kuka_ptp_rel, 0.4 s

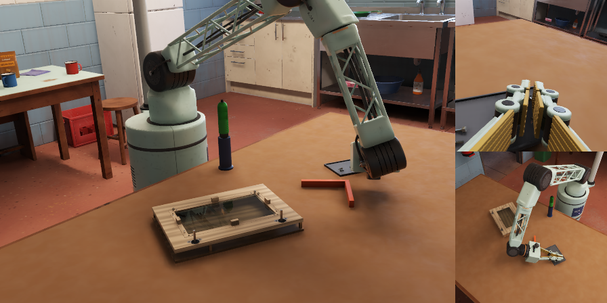R joints 64 61 94 47 85 20, 531 -466 26, 40 84 -36, 90 -43 0, 5. Torso joints 5. Base. Camera -254 -1656 574, 26 90 -35, 95 -30 -5

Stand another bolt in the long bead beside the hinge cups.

PTP_REL {A1 0.65, A2 -2.75, A3 0.99, A4 -1.51, A5 -0.72, A6 0.66}
GRIP(4.3)
